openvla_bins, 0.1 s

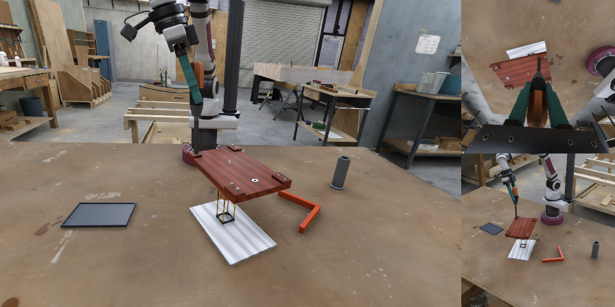R -75 -126 530, 28 85 44, -21 -39 90, 29. Camera 407, 7 -92 -38

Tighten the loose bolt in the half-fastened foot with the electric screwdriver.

128 128 128 128 128 128 1
